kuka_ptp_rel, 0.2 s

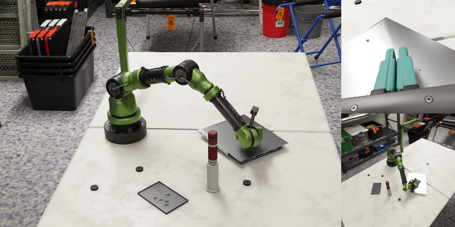R joints 25 64 -1 70 24 112 5, 490 -28 53, 5 93 -35, 100 -5 0, 6. Camera 422 -1718 1019, -12 87 -47, 99 11 -4

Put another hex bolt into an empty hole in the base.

PTP_REL {A1 -0.07, A2 0.00, A3 0.00, A4 0.38, A5 0.21, A6 -0.33, A7 -0.13}
GRIP(0.0)
